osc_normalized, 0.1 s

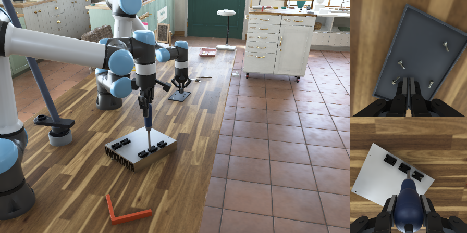R 449 -62 243, 0 -2 -100, 0 -100 2, 34. L 434 653 35, 1 0 -100, -97 -26 -1, 2. Camera 802 -1122 781, -20 87 -46, 97 22 0

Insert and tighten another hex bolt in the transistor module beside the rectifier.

[0.000, 0.000, 0.000, 0.000, 0.000, 0.000, 0.43, -0.004, 0.017, -0.005, 0.000, 0.000, 0.000, 0.86]
